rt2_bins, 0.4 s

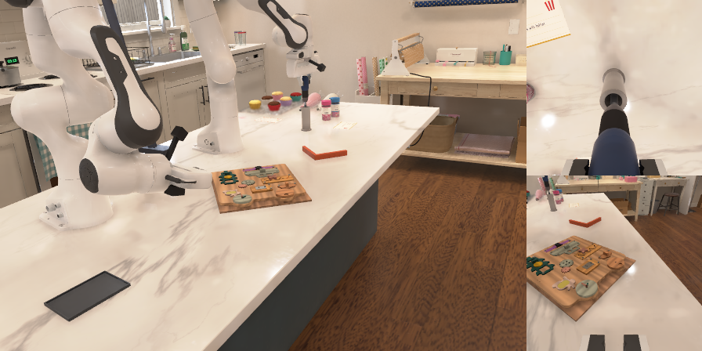R 462 -321 185, 21 94 -27, 98 -22 0, 13. L 246 726 219, 1 0 -100, -21 -98 0, 34. Camera 1167 -1151 567, -50 80 -35, 86 51 -6

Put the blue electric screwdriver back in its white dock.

0 128 128 128 128 128 128 214 128 129 108 128 128 128 177
